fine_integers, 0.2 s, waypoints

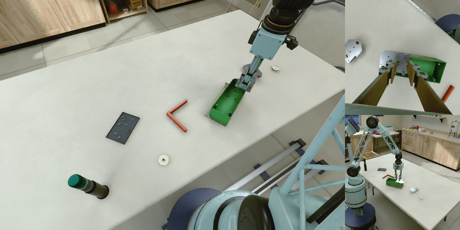R 587 -95 145, 0 1 -100, -86 51 1, 32. Base. Head 2 57. Camera 50 213 663, 55 2 -84, 4 -100 0
58703,-9490,14486,-15466,27277,169,3249,0,0,0,434,9886

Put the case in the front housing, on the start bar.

57794,-6737,13892,-15103,27409,562,2353,1,1,0,430,9885
